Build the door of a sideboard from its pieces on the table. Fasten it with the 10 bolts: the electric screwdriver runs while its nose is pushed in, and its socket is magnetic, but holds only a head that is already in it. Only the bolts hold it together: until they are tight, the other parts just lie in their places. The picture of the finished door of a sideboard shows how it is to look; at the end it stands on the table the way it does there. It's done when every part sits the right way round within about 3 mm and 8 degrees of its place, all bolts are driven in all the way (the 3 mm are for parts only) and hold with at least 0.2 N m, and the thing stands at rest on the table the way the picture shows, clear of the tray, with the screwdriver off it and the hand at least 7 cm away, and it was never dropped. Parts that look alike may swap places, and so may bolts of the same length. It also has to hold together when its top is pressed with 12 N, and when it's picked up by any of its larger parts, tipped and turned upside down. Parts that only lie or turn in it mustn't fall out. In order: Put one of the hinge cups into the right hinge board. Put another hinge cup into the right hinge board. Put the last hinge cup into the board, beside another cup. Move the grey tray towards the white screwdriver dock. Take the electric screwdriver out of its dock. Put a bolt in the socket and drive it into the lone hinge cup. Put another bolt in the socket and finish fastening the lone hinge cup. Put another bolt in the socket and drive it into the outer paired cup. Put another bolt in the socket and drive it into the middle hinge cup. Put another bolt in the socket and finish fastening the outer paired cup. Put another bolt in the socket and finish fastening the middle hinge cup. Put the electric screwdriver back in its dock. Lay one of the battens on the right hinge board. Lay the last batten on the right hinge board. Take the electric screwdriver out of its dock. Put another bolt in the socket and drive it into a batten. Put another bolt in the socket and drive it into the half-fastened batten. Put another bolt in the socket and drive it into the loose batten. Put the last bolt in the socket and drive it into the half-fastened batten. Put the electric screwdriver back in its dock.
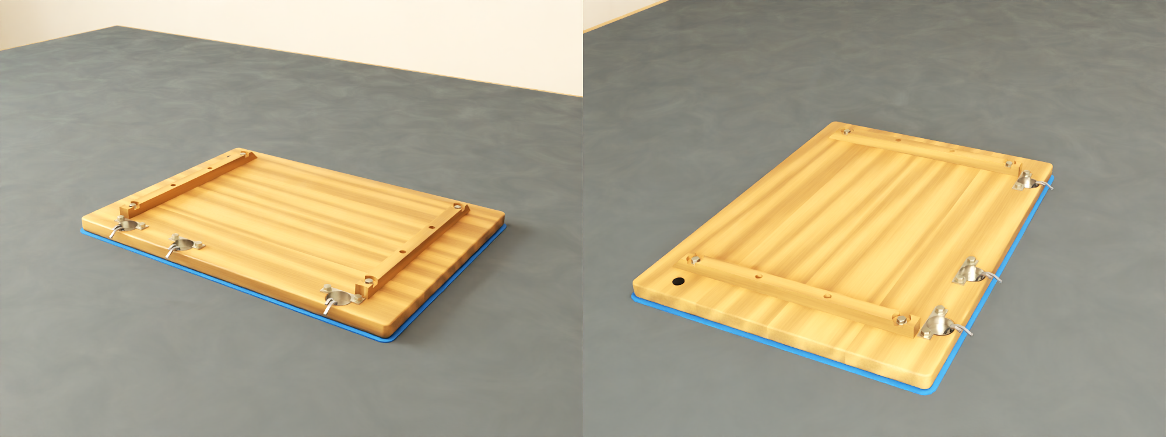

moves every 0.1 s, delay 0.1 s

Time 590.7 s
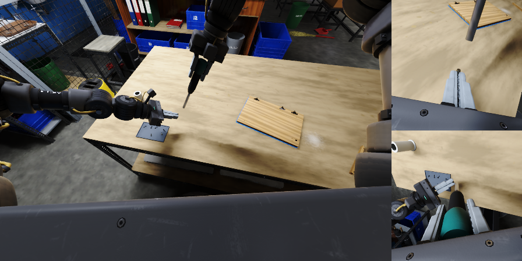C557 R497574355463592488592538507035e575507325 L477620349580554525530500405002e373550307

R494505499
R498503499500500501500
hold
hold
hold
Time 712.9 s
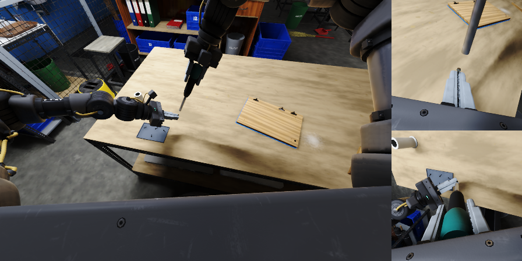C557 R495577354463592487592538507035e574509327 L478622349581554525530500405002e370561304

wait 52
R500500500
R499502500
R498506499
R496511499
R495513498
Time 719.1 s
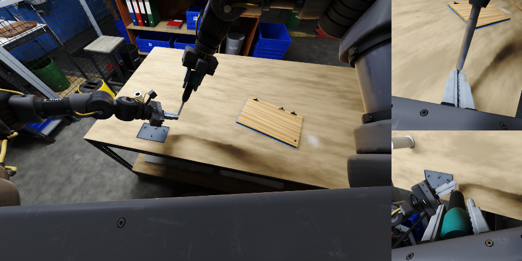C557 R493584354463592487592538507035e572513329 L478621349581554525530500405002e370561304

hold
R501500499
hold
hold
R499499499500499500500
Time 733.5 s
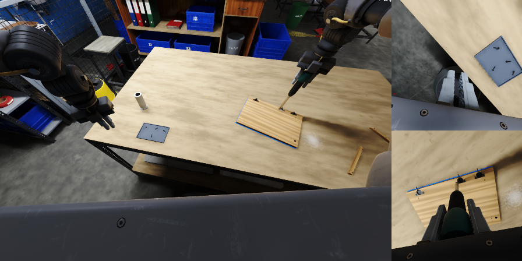C557 R621600380499600500583500445035e610521319 L412610326500600500591500542009e365521294

R500503499
R499502500
R499501500
hold
hold
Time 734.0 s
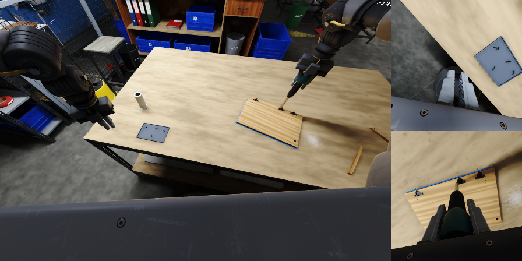C557 R621602380499600500583500444035e611523319 L412610326500600500591500542009e365521294

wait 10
R500499499
R500501499
R500502499
R499503500
R500503500
R500503499
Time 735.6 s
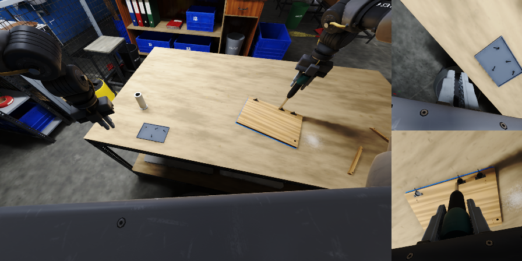C557 R621603380499600500583500444035e611523319 L412610326500600500591500542009e365521294

R500504499
R500505500500500500500
R501505500
hold
hold
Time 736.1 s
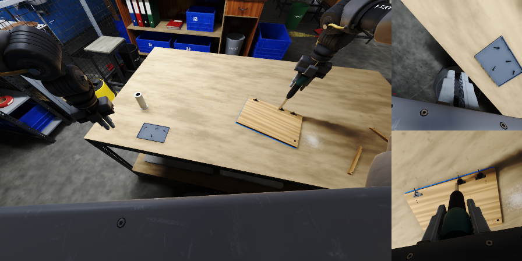C557 R621604380500600500583500444035e612524319 L412610326500600500591500542009e365521294

hold
hold
hold
hold
hold
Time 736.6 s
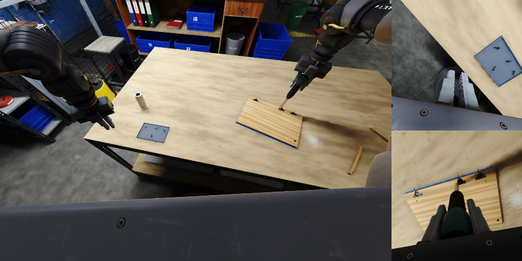C557 R621604380500600500583500444035e612524319 L412610326500600500591500542009e365521294

hold
R500504500
hold
R500504500
hold
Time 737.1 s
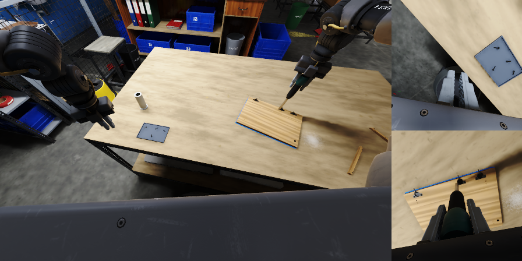C557 R621604380500600500583500444035e612524319 L412610326500600500591500542009e365521294

hold
R500504500
hold
R500505500
hold
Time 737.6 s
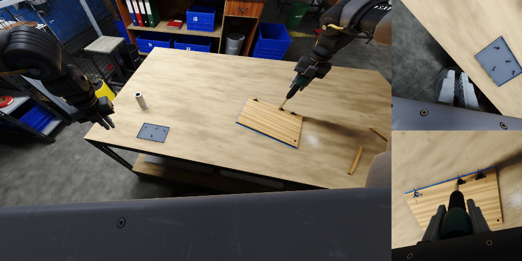C557 R621604380500600500583500444035e612524319 L412610326500600500591500542009e365521294

hold
hold
hold
R501505500
hold
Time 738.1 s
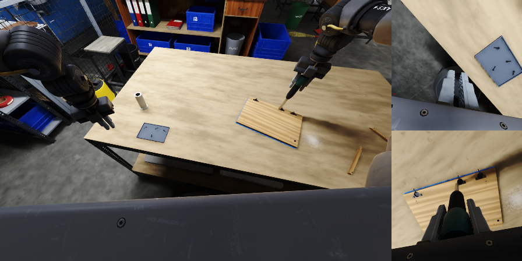C557 R621605380500600500583500444035e612524319 L412610326500600500591500542009e365521294

hold
hold
hold
R500505500
hold
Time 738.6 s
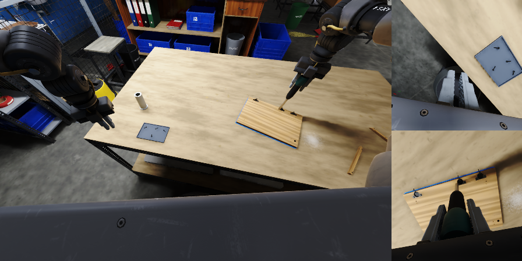C557 R621605380500600500583500444035e612524319 L412610326500600500591500542009e365521294

hold
R501505500
hold
hold
hold
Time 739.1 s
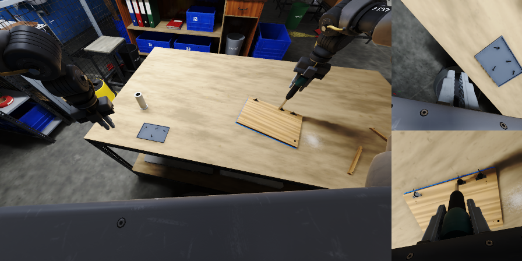C557 R621605380500600500583500444035e612524319 L412610326500600500591500542009e365521294

hold
hold
hold
hold
hold
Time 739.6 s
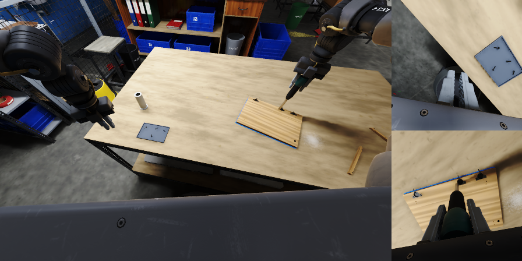C557 R621605380500600500583500444035e612524319 L412610326500600500591500542009e365521294

hold
hold
hold
hold
hold
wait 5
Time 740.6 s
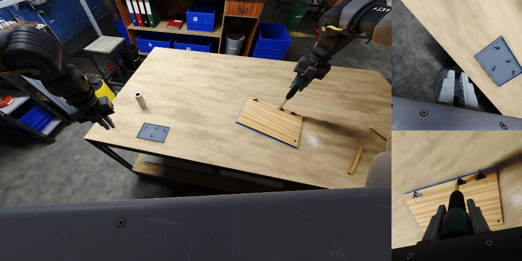C557 R621605380500600500583500445035e612524319 L412610326500600500591500542009e365521294

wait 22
R500503500
R500501500
R500498500
R500496500
R500493500
R500489500
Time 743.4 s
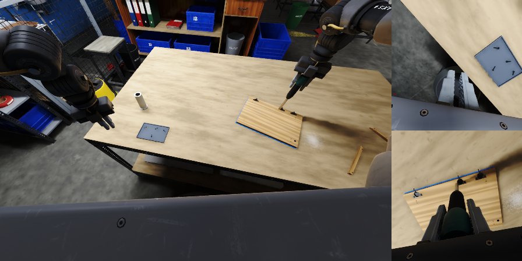C557 R621605380500600499583500444035e611524319 L412610326500600500591500542009e365521294

R499485499
R499484499
R499484499
R500485500
R500486500
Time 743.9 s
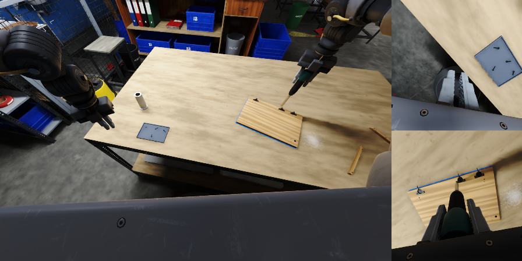C557 R621597380500600500583500444035e610520318 L412610326500600500591500542009e365521294

R500488499
R500491499
hold
R500498500
hold
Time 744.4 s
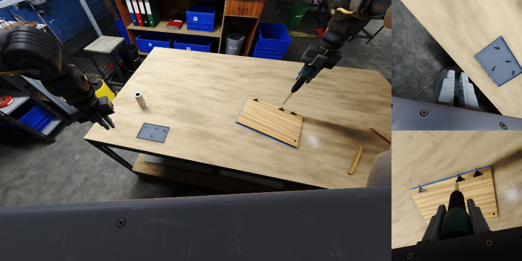C557 R621594380500600500583500444035e609518319 L412610326500600500591500542009e365521294

hold
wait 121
R498499500 L499500499 B500500503
R494499503 L497500497500499500500 B500500511
R487498509500498500500 L491500493500498500500 B500500521
R478497515500496499500 L485500488500496500500e489499485 B500500532
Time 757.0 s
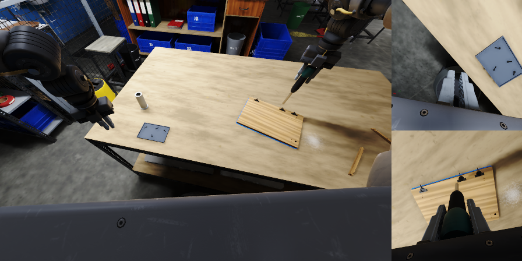C557 R620594380499600500583500444035e608518319 L411610326500600500591500543009e364521293

R471498518500495499500e470503515 L481501485500495500500 B500500542
R470498518500495499500 L482501484500495500500 B500500550
R473498517500496500500 L484500484500496500500 B500500558
R476499515500496500500 L486500485500496500500 B500500565
R477498513501496500500e467519515 L487499487500496500500 B500500571
